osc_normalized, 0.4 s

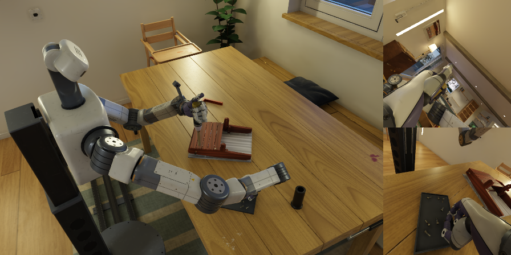R 523 -371 7, -21 -3 -98, -18 98 0, 0, tips 18 41 105, 19 54 107, 6 45 63, -10 43 56, -22 42 51. L 395 -201 414, -71 -66 25, -71 65 -27, 0, tips 68 -94 80, 22 -49 87, 5 -45 83, -11 -42 79, -29 -46 75. Base. Camera -34 -925 1037, 39 67 -63, 83 -55 -7

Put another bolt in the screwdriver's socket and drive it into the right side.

[0.001, 0.000, 0.145, 0.000, 0.000, 0.000, 0.99, 0.000, 0.000, 0.000, 0.000, 0.000, 0.000, 0.000, 0.000, 0.000, 0.000, 0.000, 0.000, 0.000, 0.000, 0.000, 0.000, 0.000, 0.000, 0.000, 0.000, 0.000, 1.00, 0.000, 0.000, 0.000, 0.000, 0.000, 0.000, 0.000, 0.000, 0.000, 0.000, 0.000, 0.000, 0.000, 0.000, 0.000, 0.000, 0.000, 0.000]
